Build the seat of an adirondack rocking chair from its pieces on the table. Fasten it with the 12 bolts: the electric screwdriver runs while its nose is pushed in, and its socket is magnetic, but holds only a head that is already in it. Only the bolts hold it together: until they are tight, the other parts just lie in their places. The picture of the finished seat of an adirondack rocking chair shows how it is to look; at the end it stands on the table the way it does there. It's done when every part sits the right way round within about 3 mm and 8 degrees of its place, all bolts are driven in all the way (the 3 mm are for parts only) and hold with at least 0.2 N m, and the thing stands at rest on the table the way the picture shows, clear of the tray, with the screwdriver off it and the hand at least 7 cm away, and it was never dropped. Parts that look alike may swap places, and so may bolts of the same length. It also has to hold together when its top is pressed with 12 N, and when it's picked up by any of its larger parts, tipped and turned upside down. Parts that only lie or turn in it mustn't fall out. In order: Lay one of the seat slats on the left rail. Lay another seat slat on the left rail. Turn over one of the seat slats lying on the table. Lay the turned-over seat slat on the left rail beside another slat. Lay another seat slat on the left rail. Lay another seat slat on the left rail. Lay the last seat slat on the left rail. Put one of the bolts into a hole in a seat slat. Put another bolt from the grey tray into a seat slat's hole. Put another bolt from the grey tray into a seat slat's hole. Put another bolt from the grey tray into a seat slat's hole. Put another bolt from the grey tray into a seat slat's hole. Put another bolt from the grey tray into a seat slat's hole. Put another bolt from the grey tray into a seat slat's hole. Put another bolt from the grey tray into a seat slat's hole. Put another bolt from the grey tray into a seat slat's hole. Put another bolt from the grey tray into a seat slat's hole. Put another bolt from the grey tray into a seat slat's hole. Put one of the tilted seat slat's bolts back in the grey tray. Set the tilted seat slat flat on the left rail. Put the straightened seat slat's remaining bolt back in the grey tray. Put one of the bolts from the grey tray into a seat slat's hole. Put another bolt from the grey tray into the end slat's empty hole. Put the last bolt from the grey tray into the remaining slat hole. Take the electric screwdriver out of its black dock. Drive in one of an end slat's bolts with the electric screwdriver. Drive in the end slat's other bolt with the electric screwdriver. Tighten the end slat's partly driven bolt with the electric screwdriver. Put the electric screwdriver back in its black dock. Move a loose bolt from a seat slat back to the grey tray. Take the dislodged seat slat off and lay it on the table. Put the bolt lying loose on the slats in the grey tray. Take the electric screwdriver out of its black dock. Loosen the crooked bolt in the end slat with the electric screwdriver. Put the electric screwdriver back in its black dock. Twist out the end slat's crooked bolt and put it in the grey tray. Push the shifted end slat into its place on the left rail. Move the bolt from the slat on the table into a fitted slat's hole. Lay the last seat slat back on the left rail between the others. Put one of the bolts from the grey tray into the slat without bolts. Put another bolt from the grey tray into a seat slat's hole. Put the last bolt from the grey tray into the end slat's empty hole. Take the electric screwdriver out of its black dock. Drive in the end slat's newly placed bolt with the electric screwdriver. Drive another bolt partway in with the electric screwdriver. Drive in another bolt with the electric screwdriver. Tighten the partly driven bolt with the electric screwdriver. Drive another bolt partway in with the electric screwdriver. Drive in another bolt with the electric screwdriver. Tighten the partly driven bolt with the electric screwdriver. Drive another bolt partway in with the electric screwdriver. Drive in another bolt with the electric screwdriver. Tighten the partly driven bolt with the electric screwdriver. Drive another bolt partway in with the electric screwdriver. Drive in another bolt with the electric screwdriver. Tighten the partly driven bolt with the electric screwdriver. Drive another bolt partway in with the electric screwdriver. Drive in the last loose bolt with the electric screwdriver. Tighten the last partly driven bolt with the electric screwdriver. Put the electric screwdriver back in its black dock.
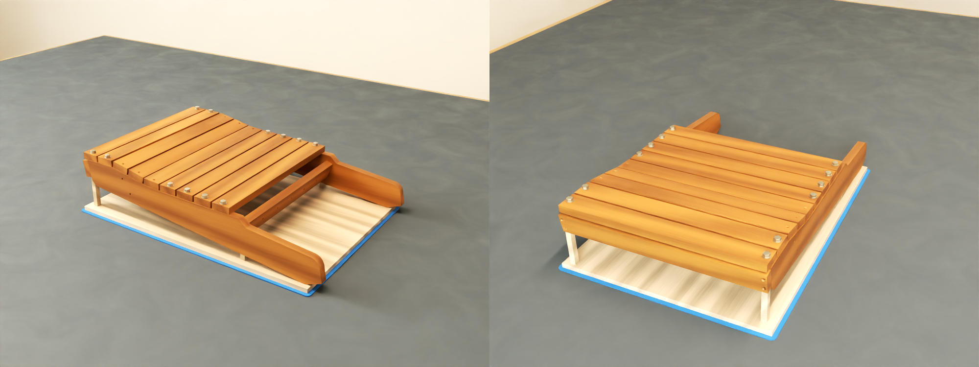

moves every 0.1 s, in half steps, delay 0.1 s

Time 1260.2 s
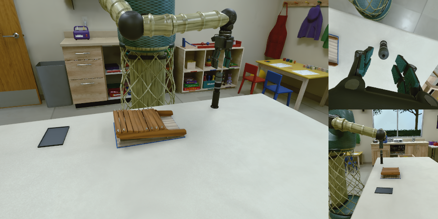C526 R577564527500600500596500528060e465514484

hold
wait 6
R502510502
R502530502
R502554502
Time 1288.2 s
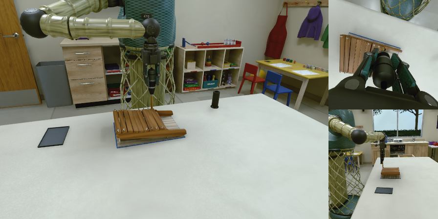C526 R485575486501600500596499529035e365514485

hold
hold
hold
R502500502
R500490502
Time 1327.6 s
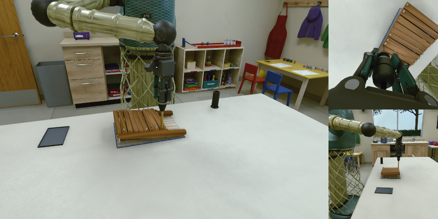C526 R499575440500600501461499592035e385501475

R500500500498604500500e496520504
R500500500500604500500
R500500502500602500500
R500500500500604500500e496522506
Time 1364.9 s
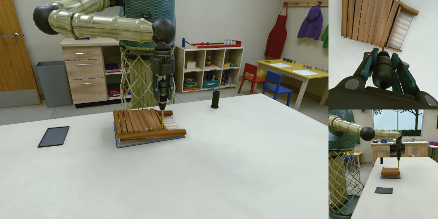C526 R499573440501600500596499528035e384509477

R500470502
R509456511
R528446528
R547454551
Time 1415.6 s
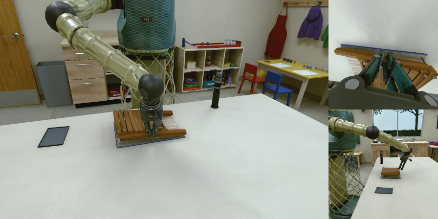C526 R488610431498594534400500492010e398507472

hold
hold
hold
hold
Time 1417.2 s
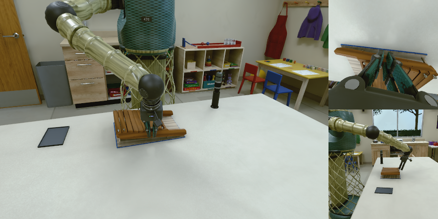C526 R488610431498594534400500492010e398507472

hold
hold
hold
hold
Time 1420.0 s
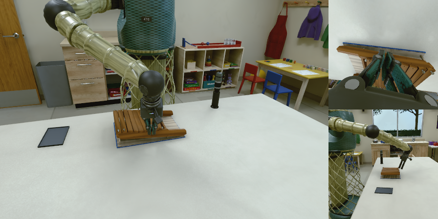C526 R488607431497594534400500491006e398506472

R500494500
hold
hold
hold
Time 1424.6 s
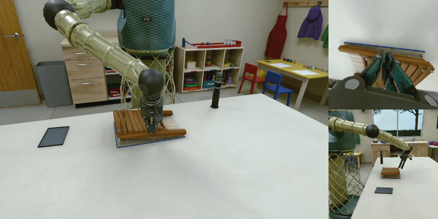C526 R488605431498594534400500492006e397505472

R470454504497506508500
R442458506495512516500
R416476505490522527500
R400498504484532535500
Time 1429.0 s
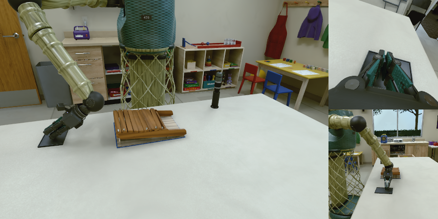C526 R380618436419556482478500597006e361492482

R502502500
R502502502
R500500500
R500498500
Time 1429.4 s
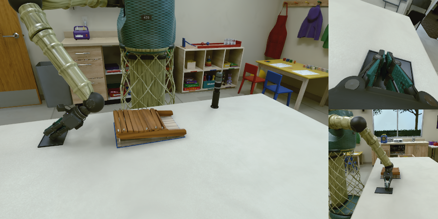C526 R380619436419556482478500597006e361492481

hold
hold
hold
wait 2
R500500502500500500514
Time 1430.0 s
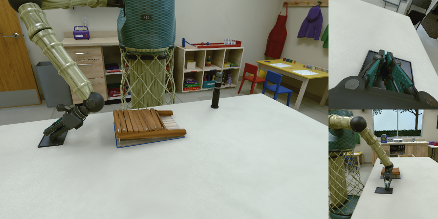C526 R380619436419556482478500597006e361492482

R500500502500500500508
hold
hold
hold
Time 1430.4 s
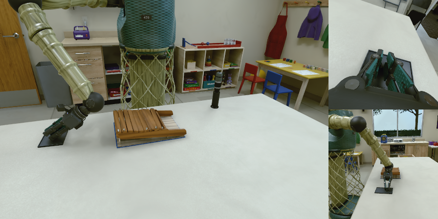C526 R380619436419556482478500597014e361492482

hold
R502498500
R502494500
R500490500500500498500
R496490500503500488500
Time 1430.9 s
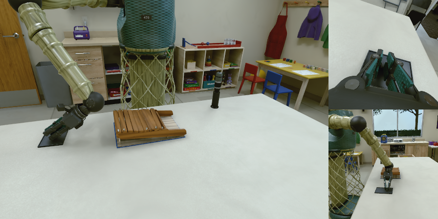C526 R380619436419556482478500597014e361492482

R494492498506500476500
R492494498506500470500
R492494498506500470500
R492494498508500469500
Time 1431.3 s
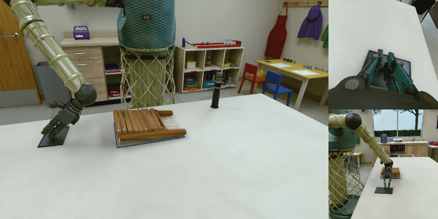C526 R379617436430570484478500597014e352487486

R494494498506500472500
R496494500503500482500
hold
hold
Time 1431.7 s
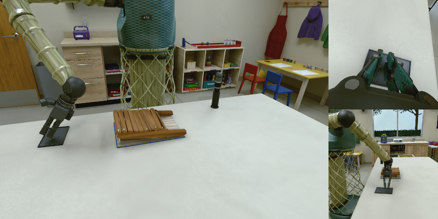C526 R378616436443581487478500597014e342484492

hold
hold
hold
hold
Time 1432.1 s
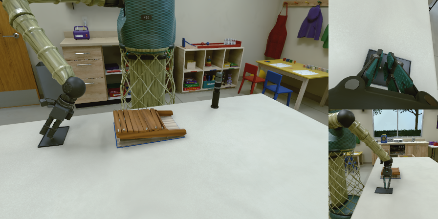C526 R378616436443581487478500597014e342484492

R502500500
hold
hold
hold
hold
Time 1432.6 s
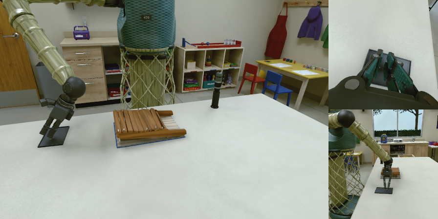C526 R378616436443581487478500597014e342484492

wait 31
R500490500
R502474502
R512456507498502498500e485480511
R529446520496506494500
R546452529489512491500
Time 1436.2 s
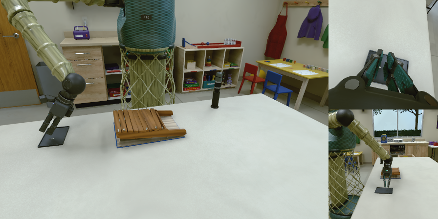C526 R378613436443581486478501597014e340481493

R558472536483518487500
R564482536481522483500
R564490538481524481500
R564492538481526479500e489516509
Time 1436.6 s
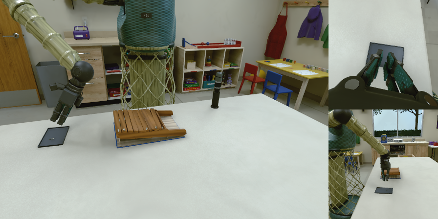C526 R390604443449585484491513599014e337478495

R565494540483526479500
R565494540483526479500
R564492538485526479500
R563494540485524479500
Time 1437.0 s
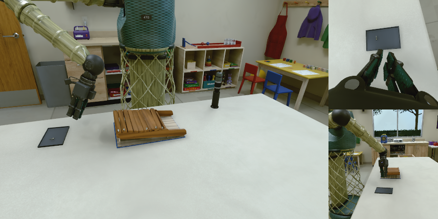C526 R404602452459589480513527595014e336481497

R563492542485526479500e494524506
R561492540487526479500
R563494540489526477500
R565496540489526477500
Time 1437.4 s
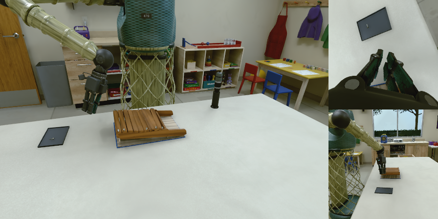C526 R418600460469592477535533587014e335485497

R564492538489526479500
R564492538489526479500
R565494540491526477500e506534498
R564494538491528477500
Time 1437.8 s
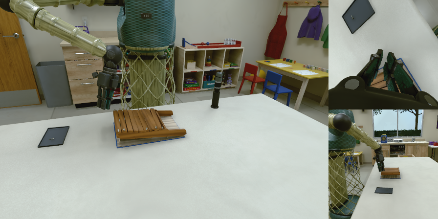C526 R432599469480594474557533575014e337490496

R562494538493528476500
R562492538493526476500
R565496542495526476500e512540499
R565494540494528474500
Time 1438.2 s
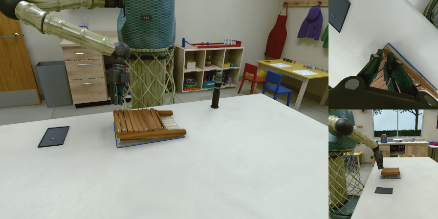C526 R444598476489595472574527561014e339497495

R564494538496528474500
R564498538497526476500
R565500540499526476500
R560512536499522478500
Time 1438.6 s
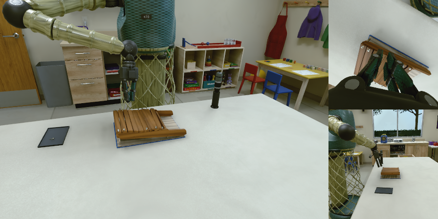C526 R459597486502595469590512541014e344506494

R552534531499516484500e528562500
R537548522499510490500
R519546511
R504532504
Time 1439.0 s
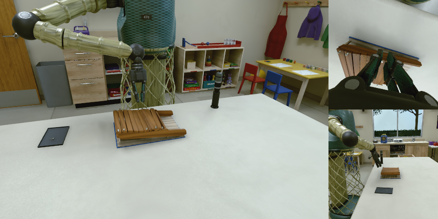C526 R470603492509594468596501529014e350518494

hold
R500504500
R500500500
hold
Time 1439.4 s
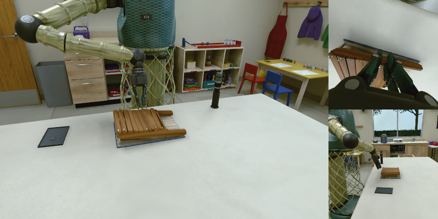C526 R471607492509594468596500529014e351521494

hold
hold
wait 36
R500500500500500500496
R500504498
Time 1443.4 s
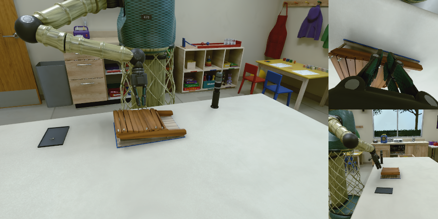C526 R471607492509594468596500529014e351521494

R500510496
R500510496
R502508496
R502506498
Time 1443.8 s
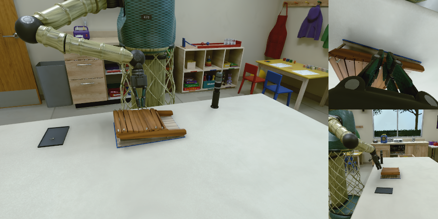C526 R471608492509594468596500529010e351521494

R502504498
R502502496
R502502494
R502500494
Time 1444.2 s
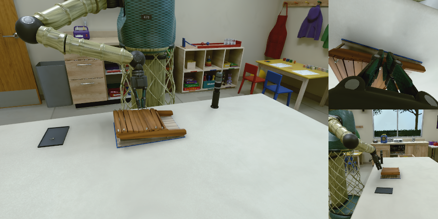C526 R471609491509594468596500529010e351521494

R502500496
R500500502
hold
hold
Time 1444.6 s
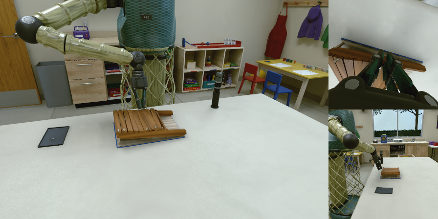C526 R471610490509594468596500529010e351521494

hold
hold
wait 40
R502500498
R502500498498500500500
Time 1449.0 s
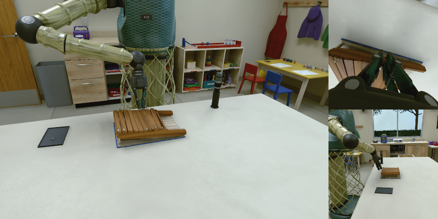C526 R471610490509594468596500529010e351521494

R504498496
hold
R502500496
hold
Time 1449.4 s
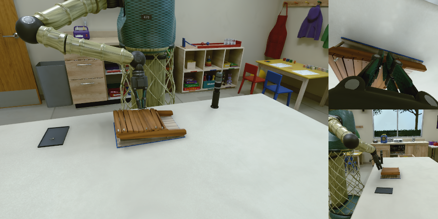C526 R472609490509594467596500529010e352521494

R502500496
R500500500
hold
hold
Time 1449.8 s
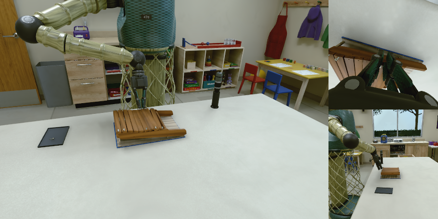C526 R471609489510594467596500529010e351521494

hold
hold
hold
hold
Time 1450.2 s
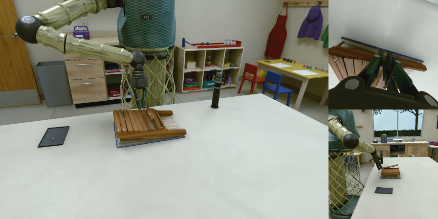C526 R471609490509594467596500529010e351521494

hold
hold
hold
hold
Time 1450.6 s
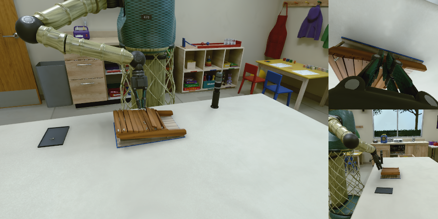C526 R471609490509594467596500529010e351521494

hold
hold
hold
hold
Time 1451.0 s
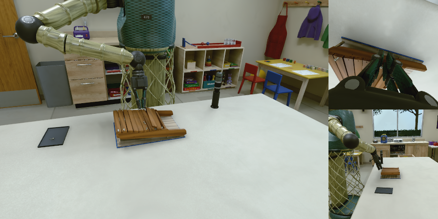C526 R471609490509594467596500529010e351521494

hold
hold
hold
hold
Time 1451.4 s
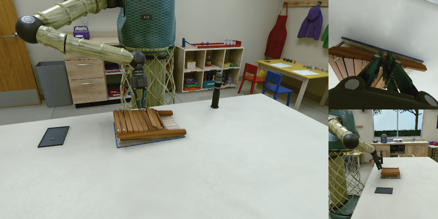C526 R471609490509594467596500529010e351521494

hold
hold
hold
hold
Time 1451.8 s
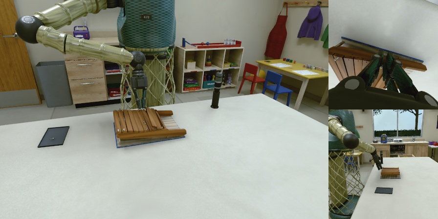C526 R471609490509594467596500529010e351521494

hold
hold
hold
hold
hold
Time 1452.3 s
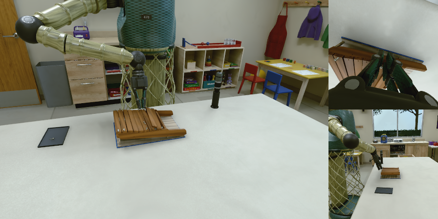C526 R471609490509594467596500529010e351521494

hold
hold
hold
hold
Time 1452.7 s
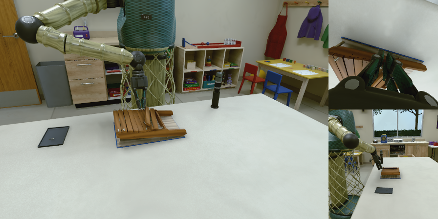C526 R471609490509594467596500529010e351521494

hold
hold
hold
hold
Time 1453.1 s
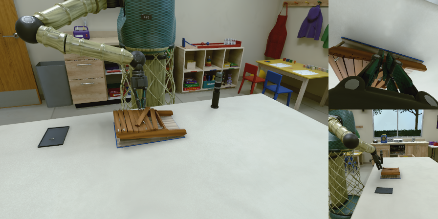C526 R471609490509594467596500529010e351521494

hold
hold
hold
hold
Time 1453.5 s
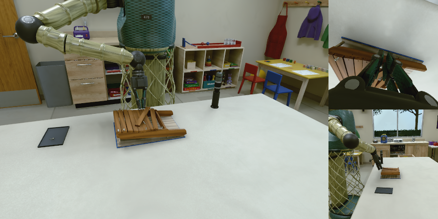C526 R471609490509594467596500529010e351521494

hold
hold
hold
hold
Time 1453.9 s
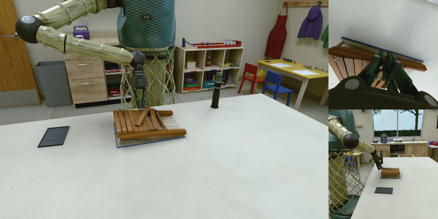C526 R471609490509594467596500529010e351521494

hold
hold
hold
hold
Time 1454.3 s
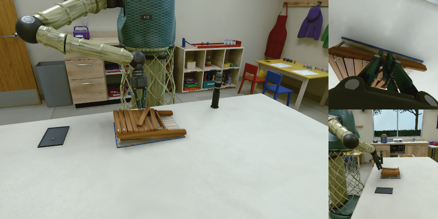C526 R471609490509594467596500529010e351521494

hold
hold
hold
hold
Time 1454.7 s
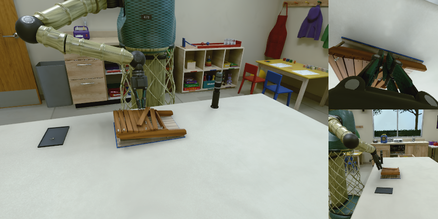C526 R471609490509594467596500529010e351521494

hold
hold
hold
hold
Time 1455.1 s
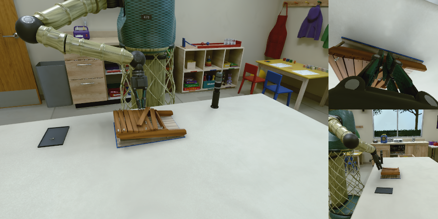C526 R471609490509594467596500529010e351521494

hold
hold
hold
hold
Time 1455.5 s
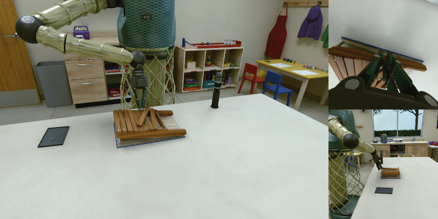C526 R471609490509594467596500529010e351521494

hold
hold
hold
hold
